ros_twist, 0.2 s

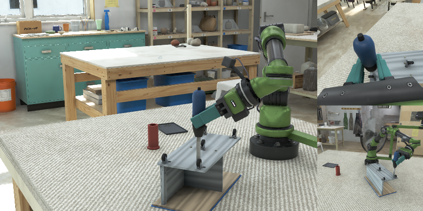R 484 250 249, 56 -64 -53, -75 -66 0, 32. Camera 1087 1149 540, -46 -85 -23, -88 48 -2

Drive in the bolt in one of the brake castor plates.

twist: {linear: {x: -0.008, y: -0.011, z: 0.000}, angular: {x: 0.00, y: 0.00, z: 0.00}}
gripper: {position: 0.000}
